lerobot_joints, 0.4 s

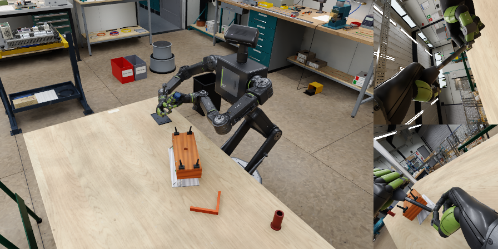R joints 15 59 -34 102 141 -34 -8, 434 -160 120, -16 96 -22, 99 17 0, 0, tips 17 40 106, 19 51 108, 6 45 63, -10 43 56, -22 42 51. L joints 67 6 -94 114 -25 -92 19, 477 -88 224, 93 31 -21, -37 87 -31, 0, tips 16 -43 124, 17 -53 123, 6 -42 79, -10 -38 75, -23 -36 73. Torso joints 366. Base. Camera 1193 1204 1103, -45 -69 -56, -84 54 2
{"right_j1.pos": 14.9, "right_j2.pos": 59.4, "right_j3.pos": -34.2, "right_j4.pos": 102.5, "right_j5.pos": 141.2, "right_j6.pos": -33.6, "right_j7.pos": -7.7, "right_grip.pos": 0, "right_thumb_x.pos": 17.2, "right_thumb_y.pos": 40.1, "right_thumb_z.pos": 106.1, "right_index_x.pos": 19.1, "right_index_y.pos": 51.3, "right_index_z.pos": 108.1, "right_middle_x.pos": 6.4, "right_middle_y.pos": 45.2, "right_middle_z.pos": 62.7, "right_ring_x.pos": -10.1, "right_ring_y.pos": 42.7, "right_ring_z.pos": 56.4, "right_little_x.pos": -21.6, "right_little_y.pos": 41.7, "right_little_z.pos": 51.3, "left_j1.pos": 66.7, "left_j2.pos": 6.4, "left_j3.pos": -93.9, "left_j4.pos": 114.3, "left_j5.pos": -25.3, "left_j6.pos": -91.7, "left_j7.pos": 18.8, "left_grip.pos": 0, "left_thumb_x.pos": 15.6, "left_thumb_y.pos": -43.0, "left_thumb_z.pos": 123.8, "left_index_x.pos": 16.9, "left_index_y.pos": -52.8, "left_index_z.pos": 123.2, "left_middle_x.pos": 5.9, "left_middle_y.pos": -42.3, "left_middle_z.pos": 78.8, "left_ring_x.pos": -9.6, "left_ring_y.pos": -38.2, "left_ring_z.pos": 75.4, "left_little_x.pos": -22.6, "left_little_y.pos": -36.5, "left_little_z.pos": 72.9, "t1.pos": 366.3, "forward.pos": 0.0, "left.pos": 0.0, "turn_left.pos": 0.0}

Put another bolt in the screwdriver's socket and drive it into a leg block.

{"right_j1.pos": 19.0, "right_j2.pos": 63.4, "right_j3.pos": -38.8, "right_j4.pos": 106.3, "right_j5.pos": 136.8, "right_j6.pos": -29.3, "right_j7.pos": -0.6, "right_grip.pos": 0, "right_thumb_x.pos": 17.5, "right_thumb_y.pos": 42.2, "right_thumb_z.pos": 104.9, "right_index_x.pos": 19.5, "right_index_y.pos": 47.3, "right_index_z.pos": 104.9, "right_middle_x.pos": 6.4, "right_middle_y.pos": 43.8, "right_middle_z.pos": 67.8, "right_ring_x.pos": -10.0, "right_ring_y.pos": 41.7, "right_ring_z.pos": 59.6, "right_little_x.pos": -20.6, "right_little_y.pos": 40.7, "right_little_z.pos": 54.5, "left_j1.pos": 66.7, "left_j2.pos": 6.3, "left_j3.pos": -93.8, "left_j4.pos": 114.4, "left_j5.pos": -25.0, "left_j6.pos": -91.8, "left_j7.pos": 18.7, "left_grip.pos": 0, "left_thumb_x.pos": 16.7, "left_thumb_y.pos": -55.9, "left_thumb_z.pos": 118.9, "left_index_x.pos": 18.8, "left_index_y.pos": -40.9, "left_index_z.pos": 117.8, "left_middle_x.pos": 5.9, "left_middle_y.pos": -43.3, "left_middle_z.pos": 73.9, "left_ring_x.pos": -9.7, "left_ring_y.pos": -40.5, "left_ring_z.pos": 65.8, "left_little_x.pos": -20.7, "left_little_y.pos": -38.8, "left_little_z.pos": 59.6, "t1.pos": 366.4, "forward.pos": 0.0, "left.pos": 0.1, "turn_left.pos": 0.0}
